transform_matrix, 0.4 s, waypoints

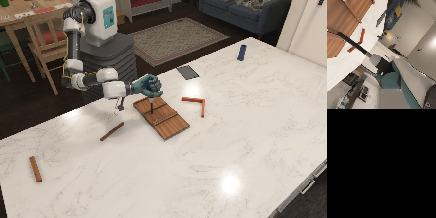R 641 -292 225, 96 25 -9, -25 97 -6, 0, tips 35 62 104, 20 36 71, 6 35 70, -9 31 65, -24 37 54. Base. Camera 1059 -961 832, -40 63 -67, 85 53 -1
matrix: -0.076 -0.254 0.964 0.641 -0.081 0.965 0.248 -0.292 -0.994 -0.059 -0.094 0.225; gripper: 0.000; thumb: 0.035 0.062 0.104; index: 0.020 0.036 0.071; middle: 0.006 0.035 0.070; ring: -0.009 0.031 0.065; little: -0.024 0.037 0.054
base: 0.000 0.000 0.000

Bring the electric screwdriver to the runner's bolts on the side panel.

matrix: -0.080 -0.254 0.964 0.665 -0.082 0.965 0.247 -0.254 -0.993 -0.059 -0.099 0.215; thumb: 0.034 0.064 0.103; index: 0.020 0.044 0.054; middle: 0.005 0.046 0.057; ring: -0.009 0.042 0.049; little: -0.016 0.049 0.055
